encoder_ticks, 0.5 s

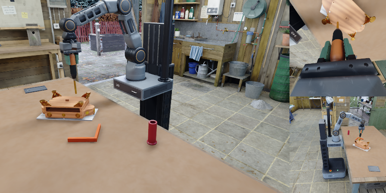R joints 6 14 100 0 66 -92, 491 -41 307, 0 0 -100, 100 -6 0, 34. Torso joints 500. Base. Camera 949 977 549, -66 -65 -39, -71 70 3
2111,2206,3186,2050,2798,1000,34,500,0,0,2048

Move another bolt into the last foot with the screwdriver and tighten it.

2127,2270,3094,2050,2828,1570,20,500,0,0,2048
